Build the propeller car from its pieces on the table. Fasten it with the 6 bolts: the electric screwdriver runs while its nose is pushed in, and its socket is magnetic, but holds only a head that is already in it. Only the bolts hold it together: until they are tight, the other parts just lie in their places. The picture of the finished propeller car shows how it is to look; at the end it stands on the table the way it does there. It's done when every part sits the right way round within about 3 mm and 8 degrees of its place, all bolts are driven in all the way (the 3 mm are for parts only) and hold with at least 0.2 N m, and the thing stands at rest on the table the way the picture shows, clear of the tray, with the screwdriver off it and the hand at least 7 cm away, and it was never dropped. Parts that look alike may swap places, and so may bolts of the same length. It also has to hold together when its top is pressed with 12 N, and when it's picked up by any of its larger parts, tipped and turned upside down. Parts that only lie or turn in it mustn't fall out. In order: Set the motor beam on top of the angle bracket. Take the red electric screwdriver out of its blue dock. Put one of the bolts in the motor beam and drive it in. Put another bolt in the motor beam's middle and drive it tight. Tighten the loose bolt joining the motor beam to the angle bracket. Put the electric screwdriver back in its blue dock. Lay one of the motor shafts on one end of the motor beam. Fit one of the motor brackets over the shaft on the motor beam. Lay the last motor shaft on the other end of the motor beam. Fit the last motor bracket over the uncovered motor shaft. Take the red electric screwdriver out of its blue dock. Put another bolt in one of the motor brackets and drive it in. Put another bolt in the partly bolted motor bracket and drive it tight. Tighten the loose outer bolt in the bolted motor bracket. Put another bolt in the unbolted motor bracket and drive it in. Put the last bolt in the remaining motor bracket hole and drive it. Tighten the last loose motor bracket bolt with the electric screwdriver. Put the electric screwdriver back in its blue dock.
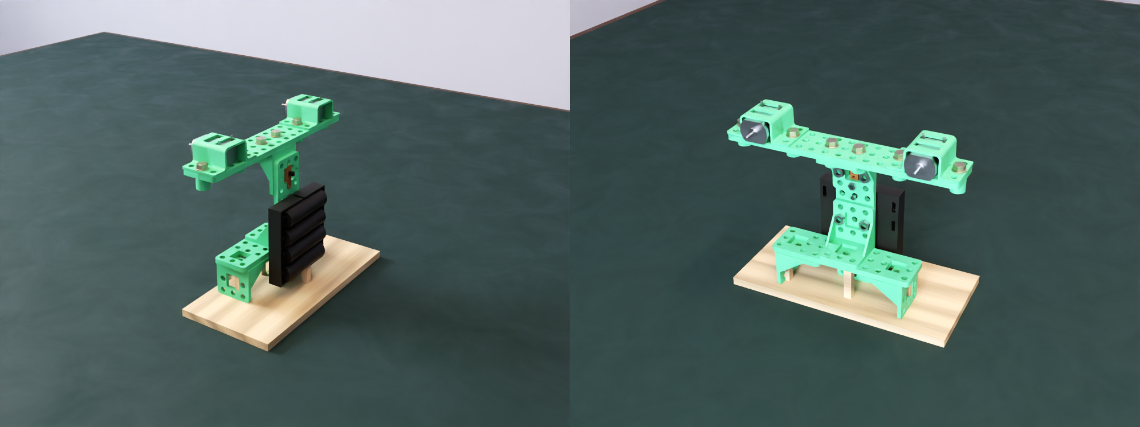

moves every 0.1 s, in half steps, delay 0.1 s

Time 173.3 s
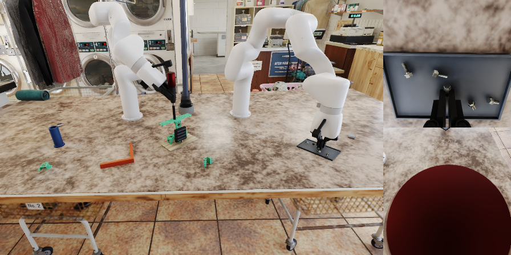C527 R478573475570570490486500401030e395493570 L640628453500600500435500576003e595502522

L500476500
L500476500
L500484500
L500494500
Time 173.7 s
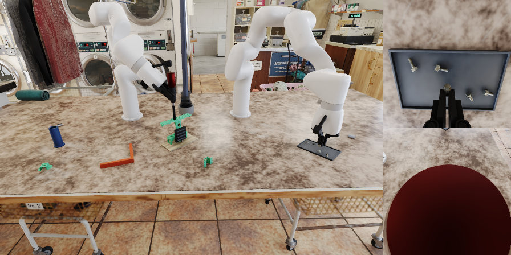C527 R478573475570570490486500401030e395493570 L640623453500600500435500576003e594500525

hold
hold
L500500500
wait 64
L495496502499502502500
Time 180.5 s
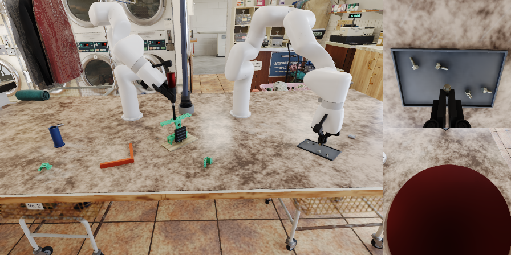C527 R478573475570570490486500401030e395493570 L640622453500600500435500576003e594500525

L483486503500504504500
L461482508500506509500
L426488517501512516500
L401498523501516522500
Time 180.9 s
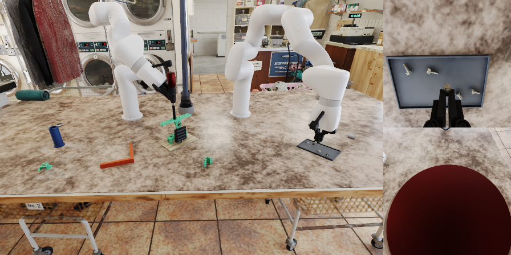C527 R478573475570570490486500401030e395493570 L631620455494600500439496579003e591498528

L392498521500518524500
L393496522500518524500
L391496523499520526500
L395498522497518525500
